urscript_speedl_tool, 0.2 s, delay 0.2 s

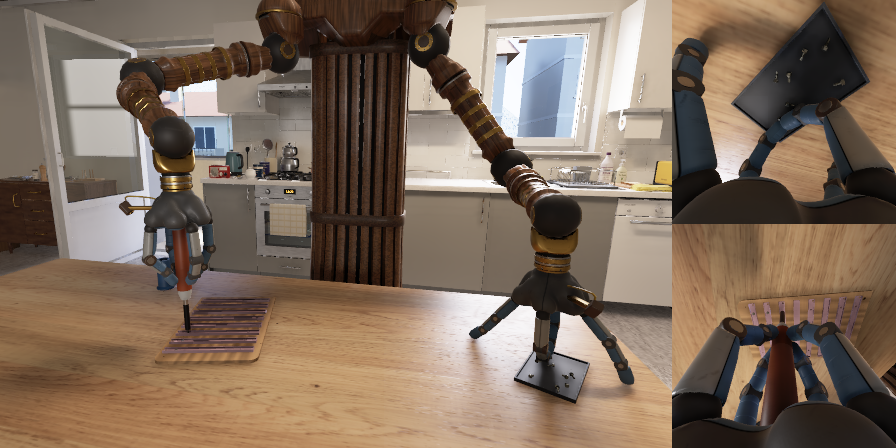R -314 267 759, 2 100 0, 73 -2 69, 22, tips 0 -25 177, 20 -1 178, 2 17 178, -20 3 177. L 417 402 678, 4 100 -4, -63 0 -78, 0, tips 0 7 162, 126 0 172, 0 -8 162, -139 1 163. Base. Camera 408, 0 20 98, 100 -1 0

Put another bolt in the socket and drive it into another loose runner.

speedl(in_tool([-0.008, 0.005, -0.015, 0.00, 0.00, 0.00]), a=5) # right
rq_move(246) # right
set_thumb([0.000, 0.000, 0.000]) # right
set_index([0.000, 0.000, 0.000]) # right
set_middle([0.000, 0.000, 0.000]) # right
set_ring([0.000, 0.000, 0.000]) # right
speedl(in_tool([0.000, 0.000, 0.000, 0.00, 0.00, 0.00]), a=5) # left
rq_move(255) # left
set_thumb([0.000, 0.000, 0.000]) # left
set_index([0.000, 0.000, 0.000]) # left
set_middle([0.000, 0.000, 0.000]) # left
set_ring([0.000, 0.000, 0.000]) # left
set_base([0.000, 0.000, 0.00])
